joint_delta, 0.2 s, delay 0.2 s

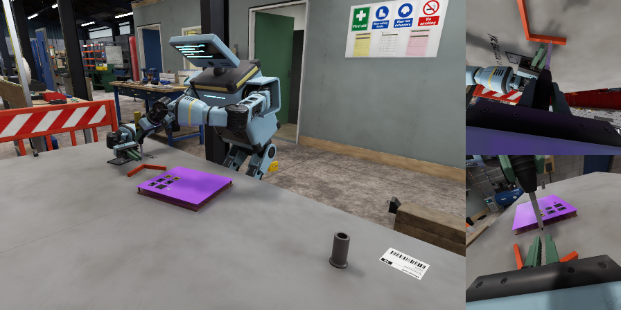R joints 83 16 -44 47 -62 79 -89, 618 -48 76, -12 96 -25, 99 13 0, 9. L joints 111 26 -77 87 91 -54 -14, 614 -10 188, 24 -67 -71, 94 35 0, 30. Torso joints 369. Base. Camera 1184 1174 523, -66 -68 -32, -71 70 0

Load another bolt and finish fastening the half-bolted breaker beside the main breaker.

R530596449604427498603501 L490613494603422526626470 B500500500
